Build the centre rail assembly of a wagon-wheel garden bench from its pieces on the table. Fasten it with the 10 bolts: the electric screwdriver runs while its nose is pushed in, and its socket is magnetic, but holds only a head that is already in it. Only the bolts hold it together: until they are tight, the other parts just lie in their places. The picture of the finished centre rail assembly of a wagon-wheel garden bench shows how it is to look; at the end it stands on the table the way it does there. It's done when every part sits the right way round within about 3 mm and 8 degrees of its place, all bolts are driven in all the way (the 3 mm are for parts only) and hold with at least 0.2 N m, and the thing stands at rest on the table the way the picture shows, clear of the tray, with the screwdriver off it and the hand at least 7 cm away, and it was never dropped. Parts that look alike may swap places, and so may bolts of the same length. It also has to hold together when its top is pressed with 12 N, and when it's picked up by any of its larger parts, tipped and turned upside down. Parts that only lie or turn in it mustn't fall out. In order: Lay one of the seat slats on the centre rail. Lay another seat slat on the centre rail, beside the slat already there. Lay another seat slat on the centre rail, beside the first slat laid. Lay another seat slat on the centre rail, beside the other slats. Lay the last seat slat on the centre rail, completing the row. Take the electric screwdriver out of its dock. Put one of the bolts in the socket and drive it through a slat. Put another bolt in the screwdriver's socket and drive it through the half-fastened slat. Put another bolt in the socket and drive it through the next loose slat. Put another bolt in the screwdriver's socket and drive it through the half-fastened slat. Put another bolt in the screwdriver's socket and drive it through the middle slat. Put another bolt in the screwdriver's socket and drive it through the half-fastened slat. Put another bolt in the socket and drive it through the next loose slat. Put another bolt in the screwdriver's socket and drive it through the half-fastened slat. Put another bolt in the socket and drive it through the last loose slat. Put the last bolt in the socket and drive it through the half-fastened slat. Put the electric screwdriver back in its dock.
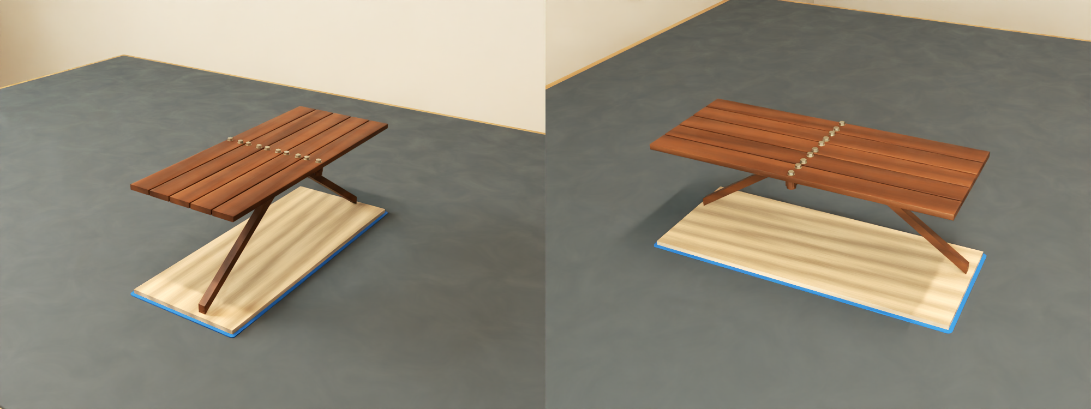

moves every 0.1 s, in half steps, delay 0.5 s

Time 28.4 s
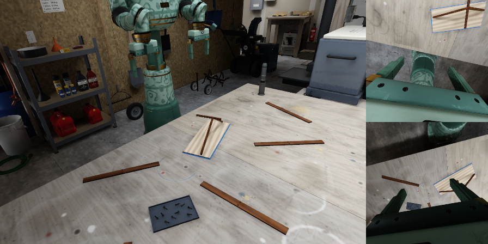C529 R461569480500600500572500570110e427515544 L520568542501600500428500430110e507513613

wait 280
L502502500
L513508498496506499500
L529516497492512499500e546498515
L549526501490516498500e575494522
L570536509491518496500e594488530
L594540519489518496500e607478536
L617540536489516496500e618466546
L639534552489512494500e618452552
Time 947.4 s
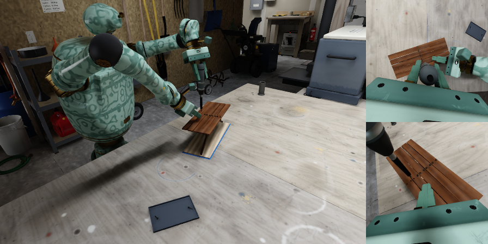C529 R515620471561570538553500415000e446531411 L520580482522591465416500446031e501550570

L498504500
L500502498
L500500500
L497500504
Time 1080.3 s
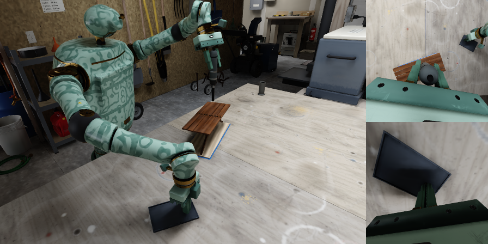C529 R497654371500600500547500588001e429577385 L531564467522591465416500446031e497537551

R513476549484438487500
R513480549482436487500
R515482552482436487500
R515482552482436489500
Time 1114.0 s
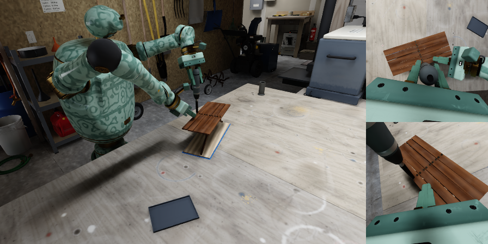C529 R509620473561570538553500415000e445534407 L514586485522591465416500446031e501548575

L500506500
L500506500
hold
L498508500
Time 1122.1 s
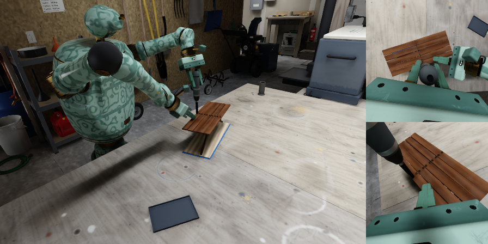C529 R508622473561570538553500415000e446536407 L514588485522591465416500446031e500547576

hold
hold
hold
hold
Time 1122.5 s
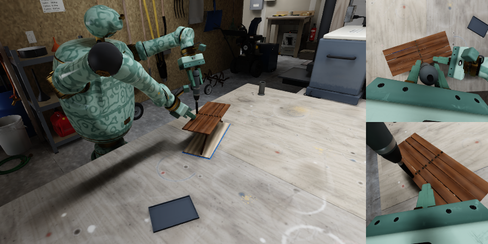C529 R509622473561569538553500415000e446536407 L514588485522591465416500446031e500546575

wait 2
L500500500
L500494500
L500488500
L500478500
L500466500
L498464500
L500474500
hold
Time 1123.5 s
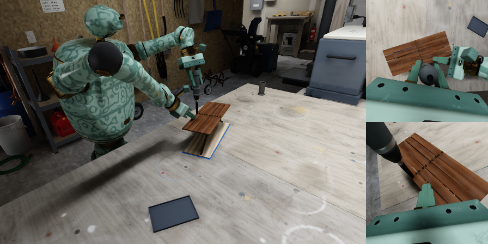C529 R509622473561570538553500415000e446536407 L514587485522591465416500446031e500546575

hold
hold
hold
hold
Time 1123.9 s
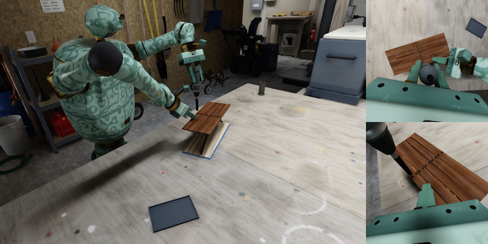C529 R509622473561570538553500415000e446536407 L514582485522591465416500446031e499543575

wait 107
R500500500500500500514
R498490498500500500506 L500492502
R495474495500500500496 L501486504
R490456490506508501500 L510486514
R485448481513520504500 L521492528498498498500
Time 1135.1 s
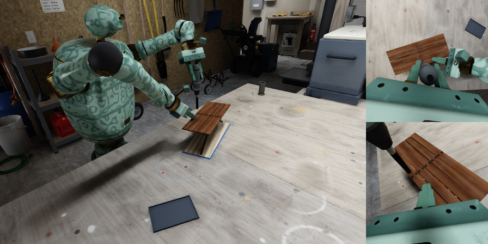C529 R509622473561570538553500415000e446536407 L515581485522591465416500446031e499543575

R483452472523536508500 L533496541496496497500
R482464466531548510500 L540498548496496497500
R480474464536554513500 L545498553498496498500
R481482462538556513500 L549498554498494498500
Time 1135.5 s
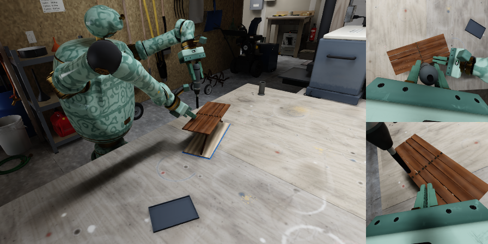C529 R508620473561570538553500415005e445534407 L515580485522591465416500446031e499542575

R482484464538556513500 L551498554498494498500
R484484465536554513500 L551498554498494498500
R483484462536554513500 L549500556498494498500
R481486462538556513500 L549500556498494498500
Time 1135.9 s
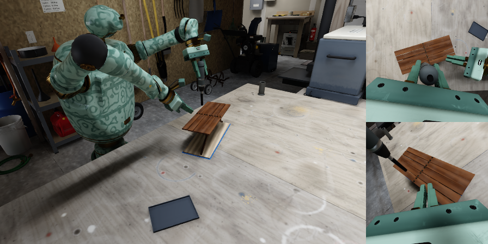C529 R505611467566567533531516406005e437530400 L522579493524590464417500445031e498545582

R478484463538556513500 L547500553500494500500
R478484463538554513500 L547498551500494500500
R481482462536554515500 L547496553500494500500
R479484461536556515500 L543496555502494498500
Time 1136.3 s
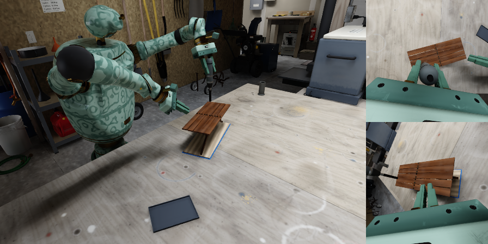C529 R501607460572566524490544411005e431535391 L533580504527589463419501442031e497548590

R479486461536556515500 L543498555502494500500
R477486461536556515504e471486491 L544500551502494500500
R475486461536556515500 L544498549502494500500
R475488461536556515517 L546496549502494500500
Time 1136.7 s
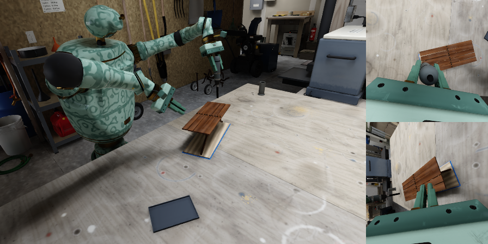C529 R497604452573567513453563438005e425538386 L543580515529589464421500438031e495551596

R475486459536558515500 L547494551502494502500
R475484459534558514516 L547496551502494502500
R473482458534558514500 L540498546502496502500
R473480458534558516504 L530500538502496502500
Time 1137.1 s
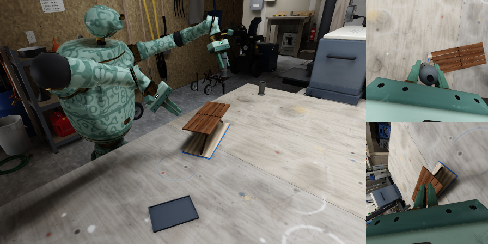C529 R492601443569573503429568482008e419536384 L553580527530589466424501435031e494552599

R473482458532558516500 L521498528502496500500
R473484456530558516500e470506488 L515496519
R471482456530558516500 L508496510
R471482458530560516500e472508489
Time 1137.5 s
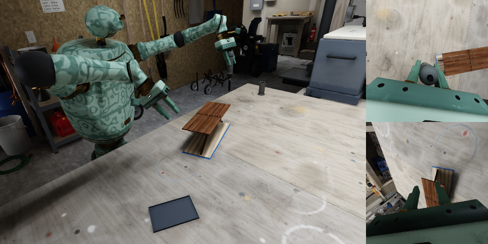C529 R487598435560580496425558531041e411535381 L564580537529590468427500432031e495553598

R470480456528562515500e476512489 L498496502
R468480453525562517500
R468480453523560517500e475516491
R472480454522556514500
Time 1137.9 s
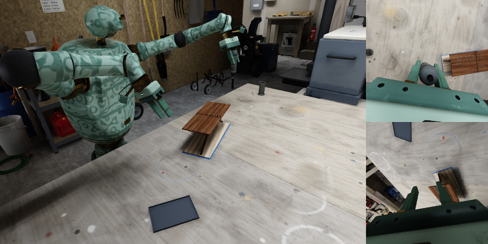C529 R482594426549587493442538572045e404534379 L569580544529591470428500431031e495553596

R477484461518546513500e483518493
R481486472512532510500 Le498492498
R487494483505518505500e494506497
Le500494500
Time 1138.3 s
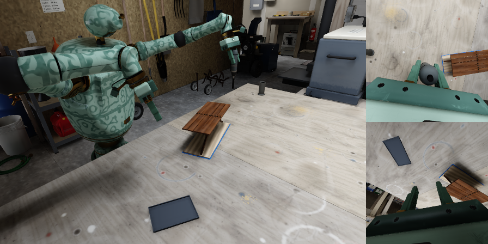C529 R475590416536593493478515596045e397536377 L570580544529591470428500431031e495552596

hold
R502496500500500500500 L500494498500500500500
hold
hold
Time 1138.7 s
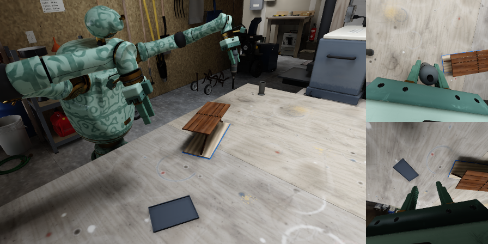C529 R471587408525597496511501599045e393539375 L570581544529591470428500431031e495553596

hold
hold
L498496502
hold
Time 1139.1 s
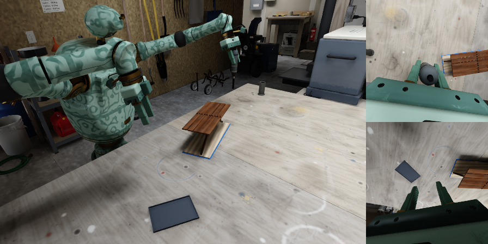C529 R470587407524597496514501599045e393540375 L570581544529591470428500431031e495552596

B502503500
B505509500
B508515500
B510521500
R500498502 B513526501
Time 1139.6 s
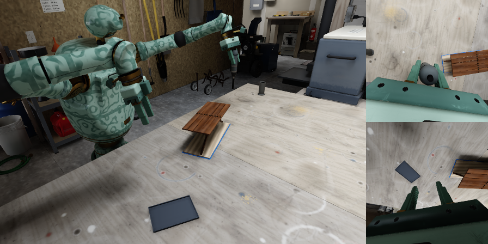C529 R470587408524597496514501599045e393540375 L570581544529591470428500430031e495552596

B516531501
B518536500
B520540500
B522542501
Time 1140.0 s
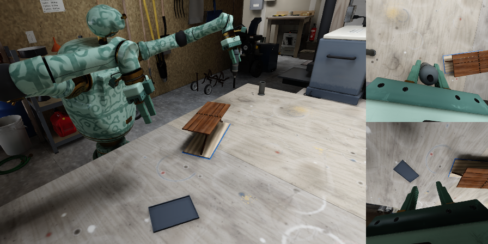C529 R473587410524597496514500599045e396540378 L572580547529591470428500430031e498552599

B523545501
B524547500
B525548500
B525548501
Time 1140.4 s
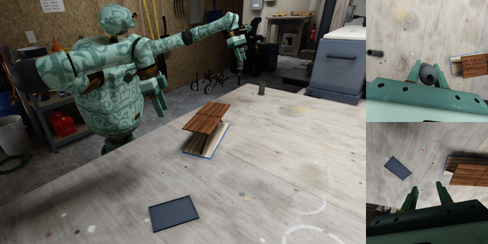C529 R483587420524597496514500599045e406540388 L583580557529591470428500430031e508552609

B524547501
B523545500
B522543500
B521541501
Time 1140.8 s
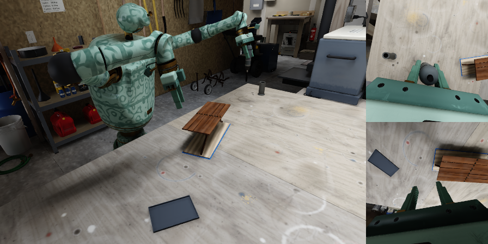C529 R498587436524597496514500599045e421540403 L598580573529591470428500430031e523552624

B519537501
B516532500
B514527500
B511522500
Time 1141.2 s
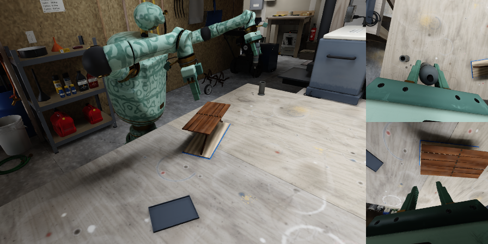C529 R515587452524597496514501599045e437540419 L614581589529591470428500430031e539552640

B508516501
B505510501
B502505500
hold
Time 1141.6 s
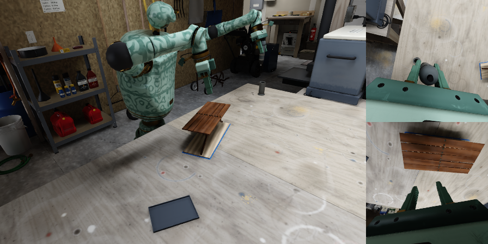C529 R528587465524597496513501599045e450540432 L627581602529591470429500430031e551552653

hold
hold
hold
hold
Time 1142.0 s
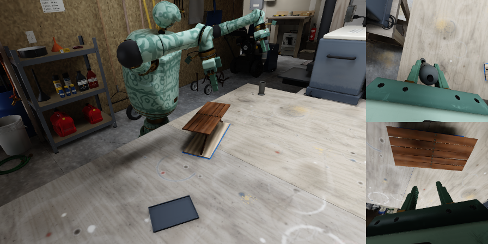C529 R534587471524597496513501599045e456540437 L632581608529591470429500430031e557552659

hold
hold
hold
hold
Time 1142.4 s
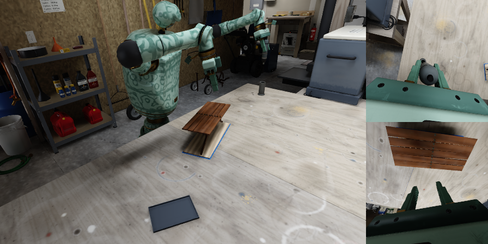C529 R533587471524597496513501599045e456540438 L632580608529591470429500430031e557552659

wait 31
L500502500
L506512499
L509522498
L507532495
L505534497
L502530500
L500518502
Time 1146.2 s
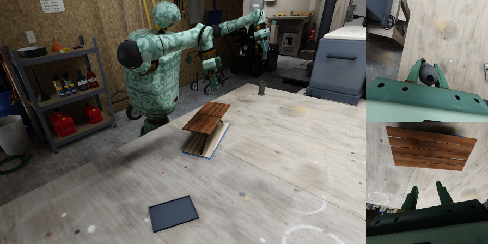C529 R533587471524597496513501599045e456540438 L632581608529591470429500430031e557553659

L498508500
hold
hold
hold
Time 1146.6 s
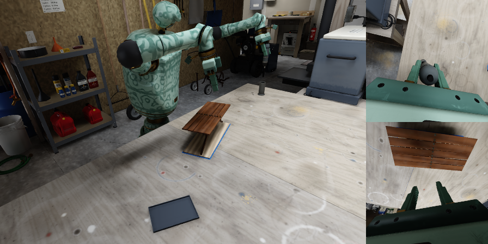C529 R533587471524597496513501599045e456540438 L634588607529591470429500430031e558556659

hold
hold
hold
L498496502
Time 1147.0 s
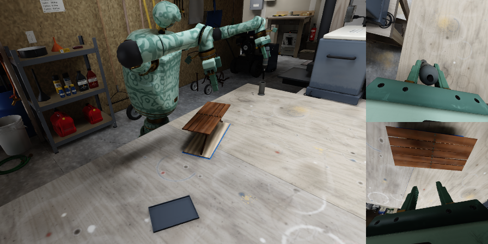C529 R533587471524597496513501599045e456540438 L634591607529591470429500430031e558557659

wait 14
L498498500
L498506500
L496518499
L496532501
L498542502
L500548500
L500550500
L498548500
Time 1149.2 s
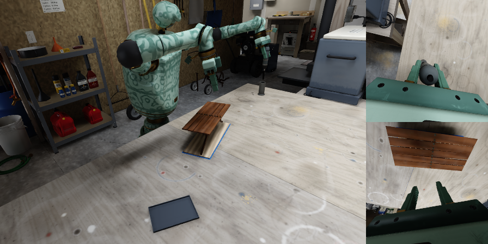C529 R533587471524597496513501599045e456540438 L634592607529591470429500430031e558558659

L496544499
L496536501
L498526502
L498512502
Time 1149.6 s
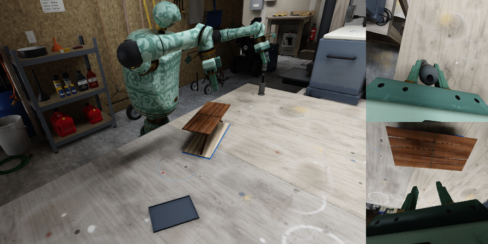C529 R533587471524597496513501599045e456540438 L634601607529591470429500430031e558562660

hold
hold
hold
hold
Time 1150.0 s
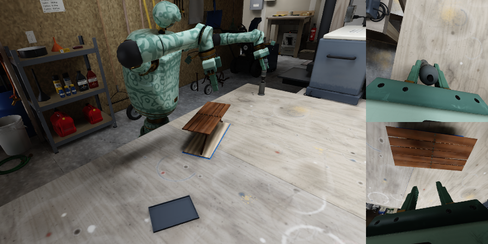C529 R533587471524597496513501599045e456540438 L634611607529591470429500430031e557567661

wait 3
L498498502
L500502502
L500504500
L498504500
L496504499
L498504500
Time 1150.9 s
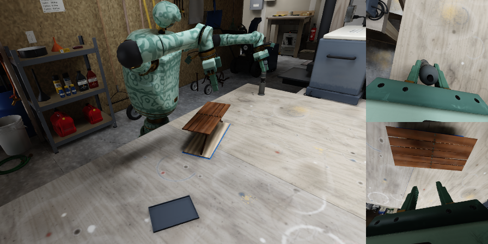C529 R533587471524597496513501599045e456540438 L634613607529591470429500430031e557568661

L498506500
L498506500
L498506500
L498506502
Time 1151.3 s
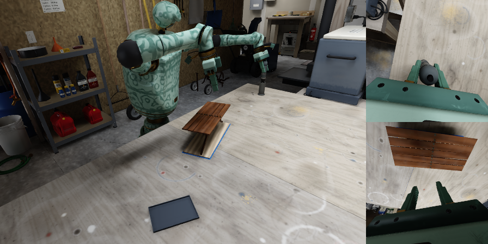C529 R533587471524597496513501599045e456540438 L634614607529591470429500430031e557568661

L498506500
L498502500
L498496500
hold
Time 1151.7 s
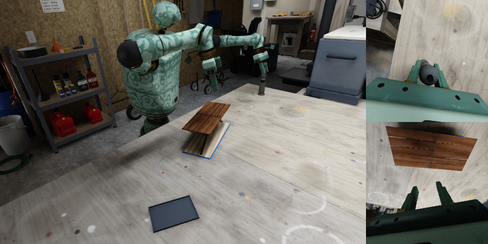C529 R533587471524597496513501599045e456540438 L634616607529591470429500430031e557569661

hold
hold
hold
hold
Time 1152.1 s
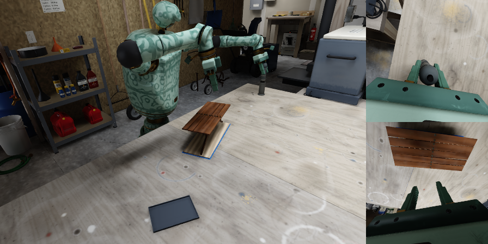C529 R533587471524597496513501599045e456540438 L634617607530591471429501430031e557570661

hold
hold
hold
L498498500500500500529
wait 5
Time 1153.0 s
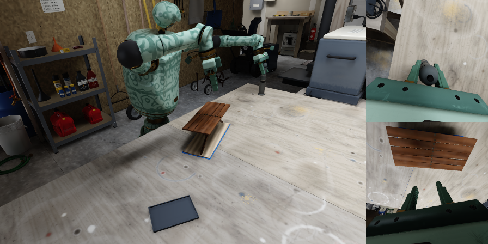C529 R533587471524597496513501599045e456540438 L634617607529591471429500430031e557570661

hold
hold
hold
hold
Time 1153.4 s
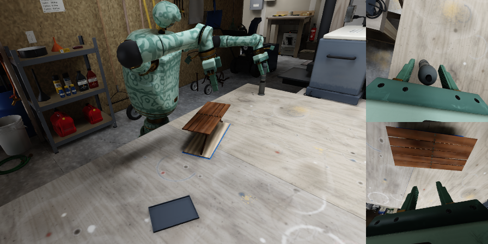C529 R533587471524597496513501599045e456540438 L634617607529591471429500430060e557569661

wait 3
L498496502500500500504
L495486505
L488470510
L481452517
L476436522500500500503
L475424524
L475418524500500502503
L475420526
